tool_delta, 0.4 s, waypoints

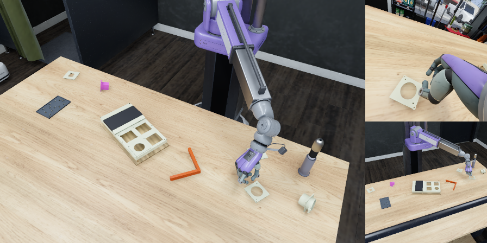R 270 962 627, 15 96 -24, -86 1 -52, 2, tips 17 32 104, 18 63 105, 6 36 87, -9 31 79, -18 32 70. Base. Camera 1021, 1 71 71, 100 -1 0

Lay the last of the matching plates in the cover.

R513502535500500499499t500500500i500500500m499501500r500500499l500500500 B500500500
